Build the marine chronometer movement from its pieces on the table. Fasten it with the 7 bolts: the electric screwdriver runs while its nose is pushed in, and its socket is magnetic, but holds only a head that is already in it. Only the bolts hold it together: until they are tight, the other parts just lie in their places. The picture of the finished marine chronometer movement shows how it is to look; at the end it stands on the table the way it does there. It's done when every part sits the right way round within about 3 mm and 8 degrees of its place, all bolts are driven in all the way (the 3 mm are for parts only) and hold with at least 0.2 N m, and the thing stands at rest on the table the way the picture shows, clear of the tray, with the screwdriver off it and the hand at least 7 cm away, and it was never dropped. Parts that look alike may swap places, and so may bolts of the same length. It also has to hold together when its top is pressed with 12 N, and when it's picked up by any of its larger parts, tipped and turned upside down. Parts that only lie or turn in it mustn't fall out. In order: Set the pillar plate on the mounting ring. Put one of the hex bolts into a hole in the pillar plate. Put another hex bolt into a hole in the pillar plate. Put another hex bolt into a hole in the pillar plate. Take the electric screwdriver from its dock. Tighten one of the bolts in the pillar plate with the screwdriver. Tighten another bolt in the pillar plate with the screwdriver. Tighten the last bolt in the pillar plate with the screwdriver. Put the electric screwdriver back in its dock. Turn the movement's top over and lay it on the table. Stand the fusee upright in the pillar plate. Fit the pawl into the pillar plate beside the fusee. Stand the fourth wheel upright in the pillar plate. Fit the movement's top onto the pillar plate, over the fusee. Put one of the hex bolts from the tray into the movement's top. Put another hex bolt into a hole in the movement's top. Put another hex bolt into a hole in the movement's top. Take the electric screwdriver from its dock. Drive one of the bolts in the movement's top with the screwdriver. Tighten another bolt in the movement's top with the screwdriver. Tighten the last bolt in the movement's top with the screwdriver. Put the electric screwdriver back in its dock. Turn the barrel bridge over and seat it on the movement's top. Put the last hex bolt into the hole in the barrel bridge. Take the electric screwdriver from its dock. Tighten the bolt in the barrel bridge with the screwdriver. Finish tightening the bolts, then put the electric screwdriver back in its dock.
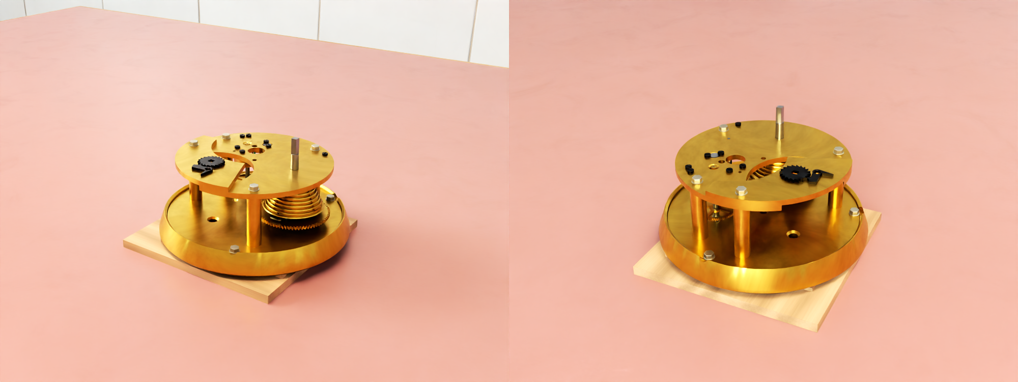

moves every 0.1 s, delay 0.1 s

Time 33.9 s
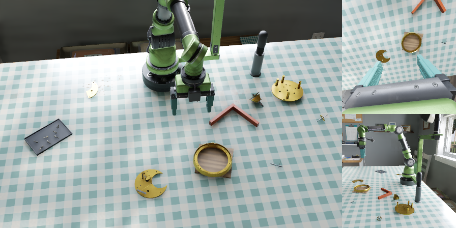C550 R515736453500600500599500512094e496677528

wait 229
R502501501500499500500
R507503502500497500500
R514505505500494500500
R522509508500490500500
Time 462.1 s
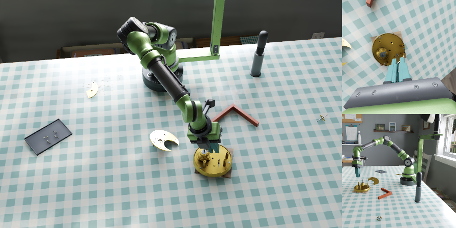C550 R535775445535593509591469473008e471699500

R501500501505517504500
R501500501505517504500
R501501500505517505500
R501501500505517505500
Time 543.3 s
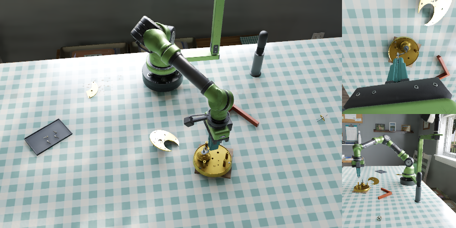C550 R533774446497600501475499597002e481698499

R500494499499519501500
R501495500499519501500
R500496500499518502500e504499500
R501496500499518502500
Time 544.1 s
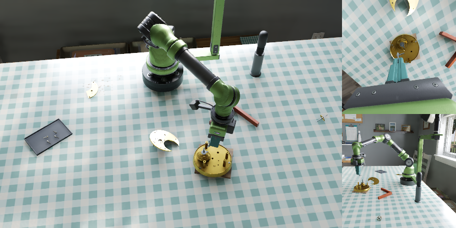C550 R534769446492600501533502594002e486695500

R501497499498518502500
R501497500498518501500
R501498500498518501500
R500498500498518502500e503501499
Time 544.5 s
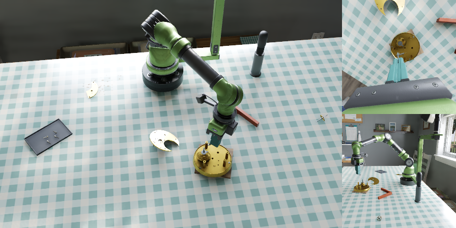C550 R535768445489599500558506581002e489695501

R500498500498518502500
R501499500498519502500
R501499500497519502500
R501499500497518502500
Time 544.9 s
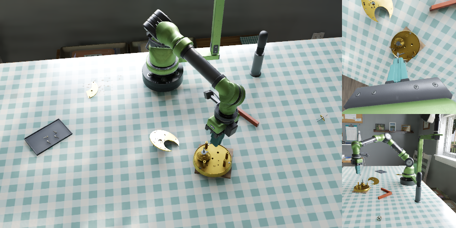C550 R535767445487599500576510564002e490695501

R501499500497518501500
R500499500497518501500
R500500500497518501500
R501500499497518502500
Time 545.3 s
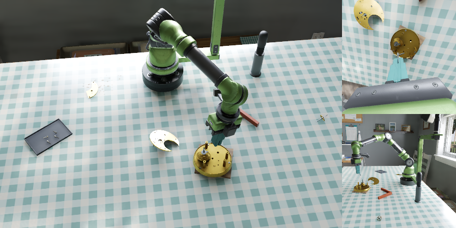C550 R535767445485599499591514540002e492694502

R501500499497518502500
R501501500497518502500
R501501500497518501500
R501501499496518501500e502502499
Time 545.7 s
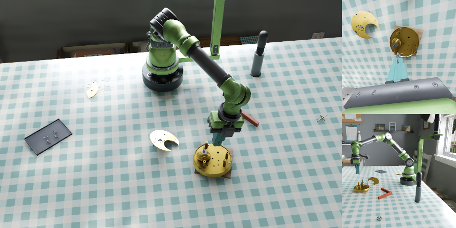C550 R535767445482598500597518513002e495694502

R501500500496518501500
R501501500496518502500
R501501500496518502500
R500502500496518502500
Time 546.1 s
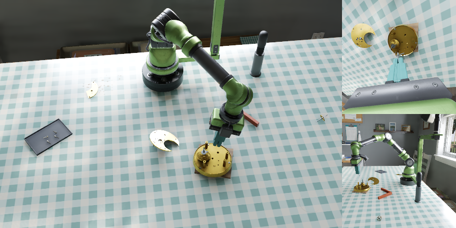C550 R536768445479598499596520481002e497694502

R500502500496518501500
R501502499496518501500
R501502499496518501500
R501502500495518502500
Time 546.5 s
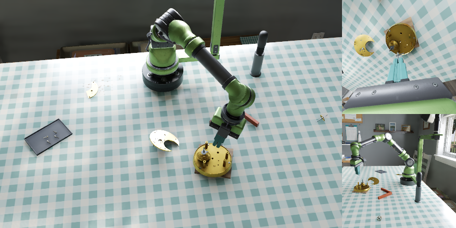C550 R536768445477597499587520454002e499695502

R501502500495518502500
R501503500495518501500
R501504500495518501500e501503497
R501504500495517501500
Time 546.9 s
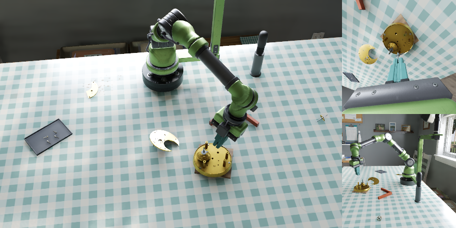C550 R536770445474597499570518431002e501695502

R500504499495518502500
R500504499495518502500
R501504500495517501500
R501506500494517501500
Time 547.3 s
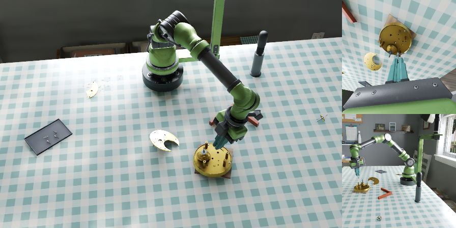C550 R537771445472596499551514415002e503696501

R501507500494518502500
R502507500495518501500
R501508500494517501500
R500509500495515501500
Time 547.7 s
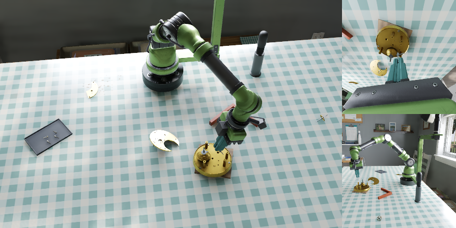C550 R537774445469595498526507404002e505697501

R500508500496513501500
R500505500497510501500
R501503500498506501500
R501502500499503500500
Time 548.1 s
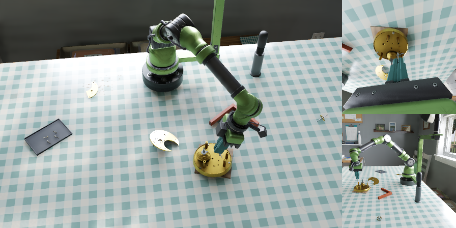C550 R537777445467595498507501400002e507698500

R500501500
hold
hold
hold
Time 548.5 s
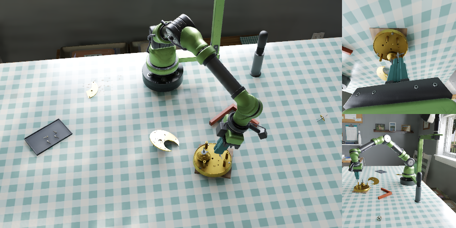C550 R537778445467595498504500400002e507698500

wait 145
R500501500
R500503501
R500507501
R500510500
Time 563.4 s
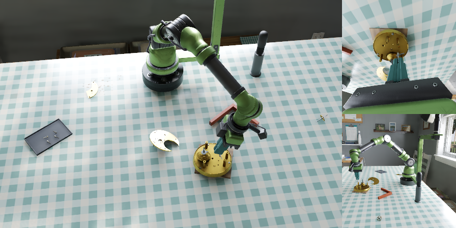C550 R537779445467595498504500400002e507698500

R500513499500500501500
R500515500
R500514500e498506494
R500513500
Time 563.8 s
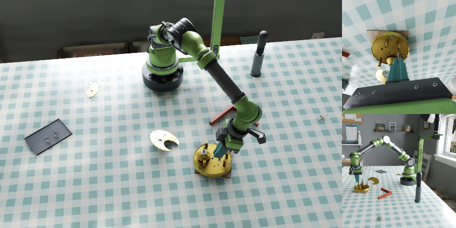C550 R537785445466594498504500400002e507701498

R500510499
R500507500
R500503500499500500500
R500501500
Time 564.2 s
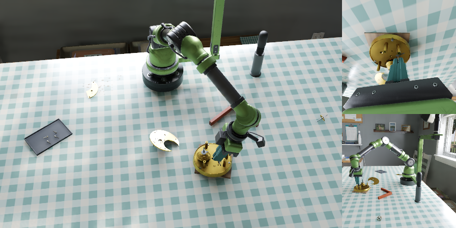C550 R537788445466594498504500400002e507703497

hold
hold
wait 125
R500501500500500501500
R500503500
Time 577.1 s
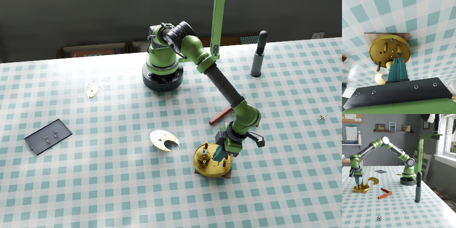C550 R537788445466594498504499400002e507703497

R500503500500500501500
R500502500500500501500
R500502500
R500502500
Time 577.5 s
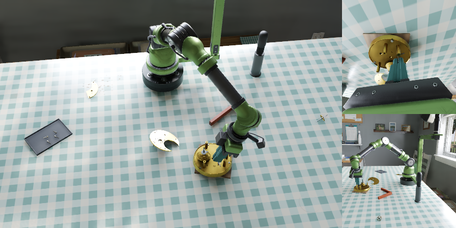C550 R537789445465594498504499400002e508703497

R500502500
R500502500
R500502500
hold
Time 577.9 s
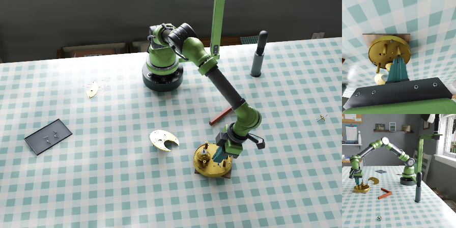C550 R537790445465594498504499400002e508704496

R500501500
hold
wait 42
R500501500500500501500
hold
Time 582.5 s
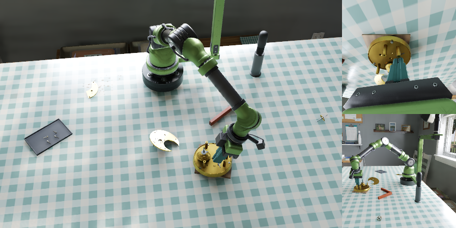C550 R537791445465594498504499400002e508704496

R500501500
R500501500
R500501500
hold
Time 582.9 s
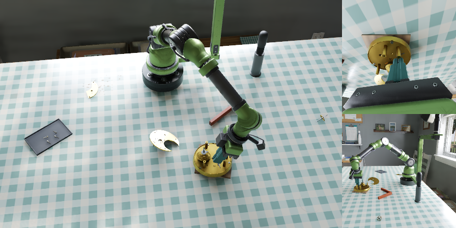C550 R537791445464593498504499400002e509704496

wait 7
R500501500500500500509
hold
R500501500500500500514
R500501500500500500508
hold
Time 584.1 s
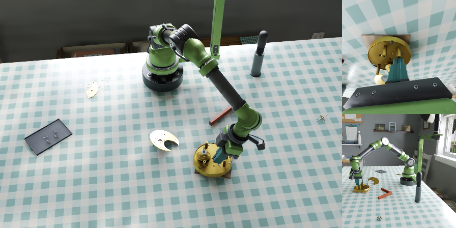C550 R537791445464593498504499400009e509704496

R499500500500500500497
hold
hold
R501499500
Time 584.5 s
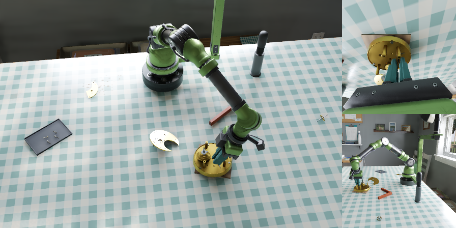C550 R537792445464593498504499400013e509704496

R501498500500500500497
R502495500
R503492500
R505490500
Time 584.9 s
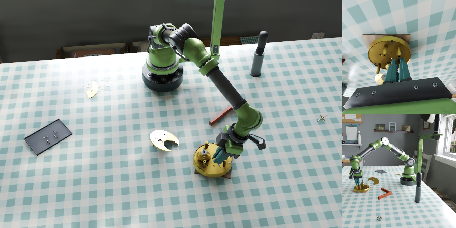C550 R538790445464593498504499400009e509704496

R505489500
R504489501
R503490500
R503493500
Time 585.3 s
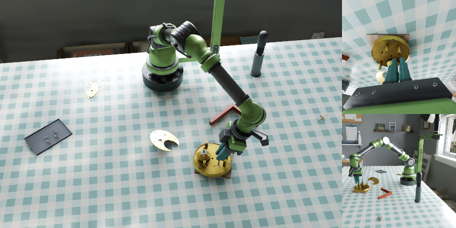C550 R540785445464593498504499400009e510702498

hold
hold
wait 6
R498499501500500499500
R496498502500500497504
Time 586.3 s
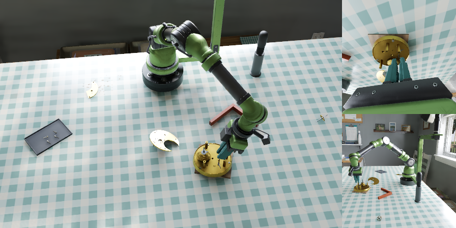C550 R540784445464593498504499400009e510702498

R493496504500501494500
R489494506500501491500
R485492508500501488500
R482490509501501485500
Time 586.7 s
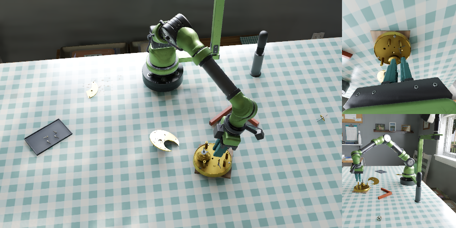C550 R535782447477597498503499400013e500695502

R483490510501501485500e463482515
R485491510501501487500
R488493508501501490500
R492495505500501493500
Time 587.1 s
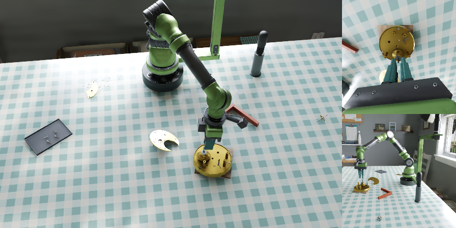C550 R529778451495600499501500400013e489690506

R495498503500500496500
R498499501
hold
hold
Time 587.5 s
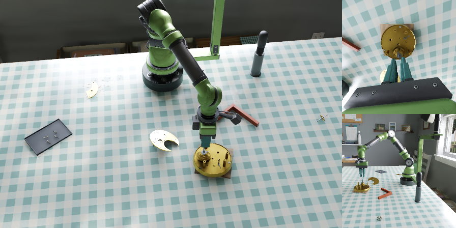C550 R527777452500600499501499400013e485688509

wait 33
R500501500
R500503500
R500505500501501499500
R499508499501502498500
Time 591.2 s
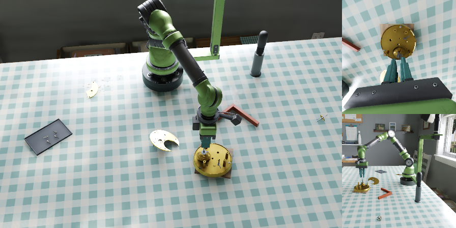C550 R527778452500600500500500400013e485688509

R499511499
R499513500500501499500
R499514500500501499500
R499512500500501499500
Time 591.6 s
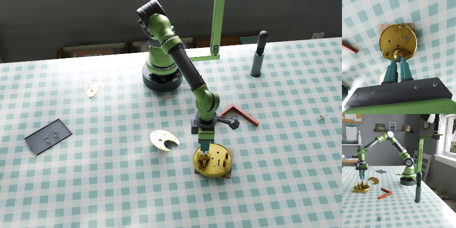C550 R527783452502600501499501400013e484689507

R500510500500501499500
R501508500
R501506500
R500504500
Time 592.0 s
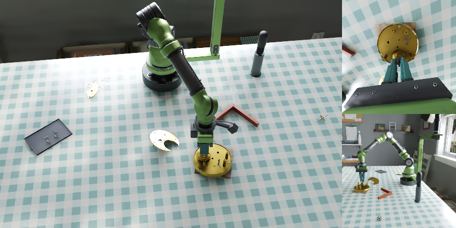C550 R527787452503600501497501400013e484691505

R500503499
R500501499
hold
R500499500500500500487
R500500500
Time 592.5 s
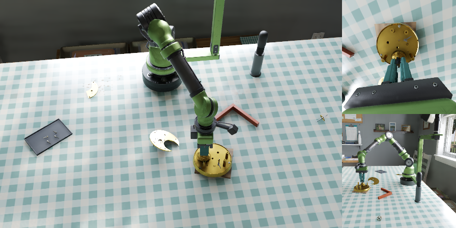C550 R527788452503600501497501400013e484692505

R500500500
hold
hold
hold
hold
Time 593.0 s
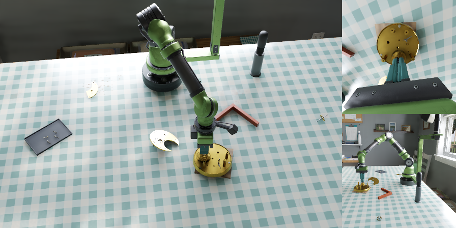C550 R527788452503600501497501400004e484692505

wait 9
R500500500500499500500
R500500500500498500500
R500500501499497501500
R500500501499496501500
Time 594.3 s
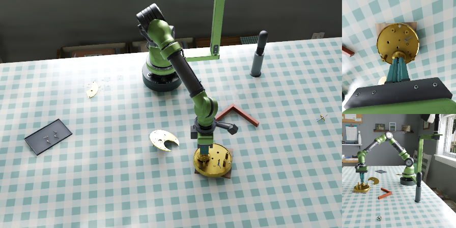C550 R527788452503600501499501400004e484692505

R500500500500495501500
R500500500500494501500
R500500500500494501500
R500500500500494501500
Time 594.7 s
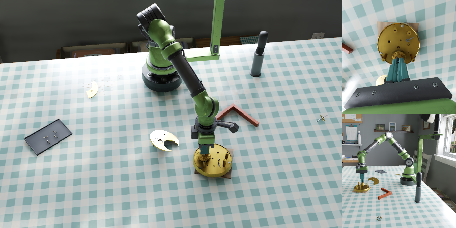C550 R527788452502600501506500400004e485692505

R500500500500494501500
R500500500499495501500
R501500500499496500500e497501499
R501500500500497500500
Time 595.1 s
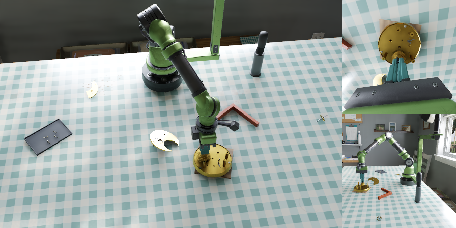C550 R527788452500600500515500401004e485692505

R501500500500498500500
hold
hold
hold
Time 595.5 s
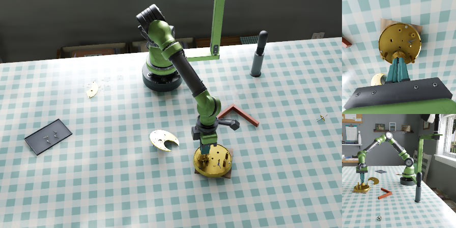C550 R527788452500600500518500402004e484692504

R500500500
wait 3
R500500500500500500509
hold
R500500500500500500515
R500500500500500500509
hold
hold
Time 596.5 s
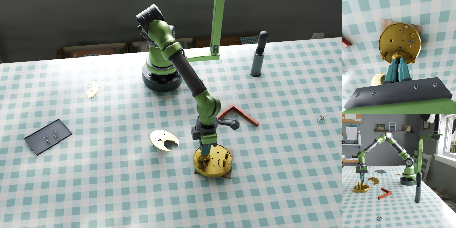C550 R527788452500600500518500402016e484692504

R500500500500500500497
R500500500500500500497
hold
R500499500
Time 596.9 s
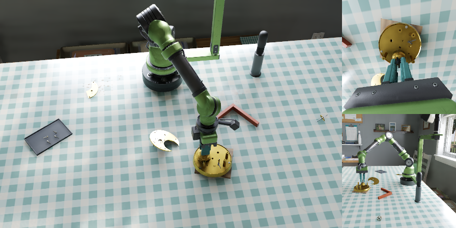C550 R527788452500600500518500402013e484692504

R500497500
R500493500
R500490500
R499488500
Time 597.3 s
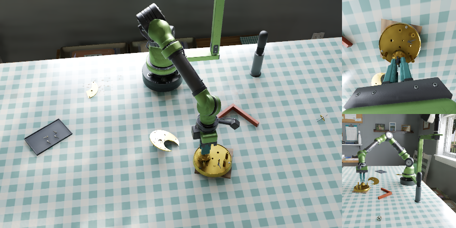C550 R527786452500600500518500402012e484691505

R499487500
R500489500
R501492500
R500495499
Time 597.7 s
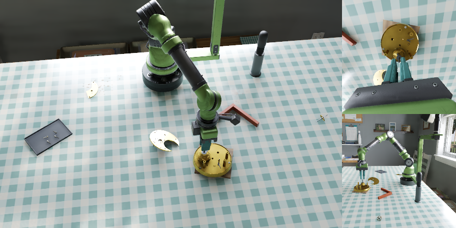C550 R527781452500600500518500402012e484689507

hold
R500500500
hold
hold
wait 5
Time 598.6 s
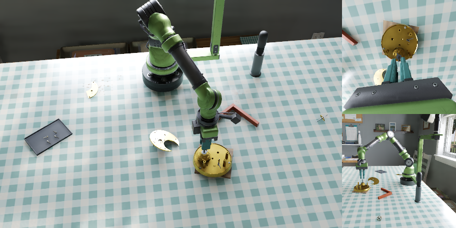C550 R527780452500600500518500402012e484689508

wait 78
R501499500
R502497498500502500500
R505495496500506500497
R508495494500510500507
R510498492500513500500
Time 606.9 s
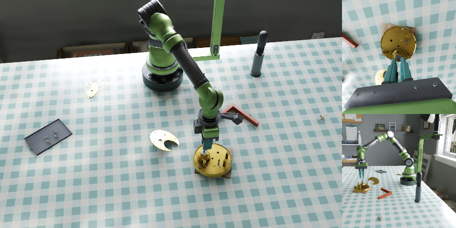C550 R529779451500600500512500401012e485689507

R512503491500515500500
R513508491500516500500
R512512493500515500500
R509513494499512500500e505509490
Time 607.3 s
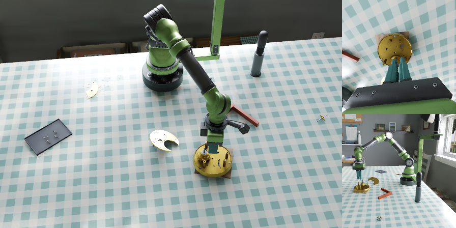C550 R535781447500600500487500401009e491693503

R507511495499508500500
R504507497500505500500
R502503499
hold
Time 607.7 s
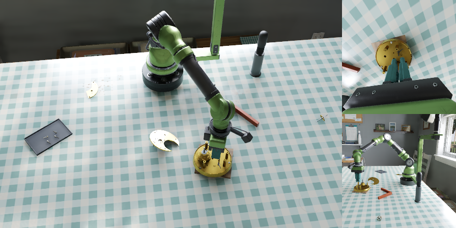C550 R537785445500600500478500402009e492695501

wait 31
R500501500
R500503499500499500500
R500505499501497500500
R500506499501496500500
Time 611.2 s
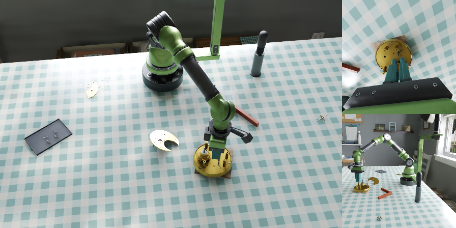C550 R537785445500600500479500402009e492696500

R500507499501497500500
R500509498501497501500
R499510499
R500509500501499500500
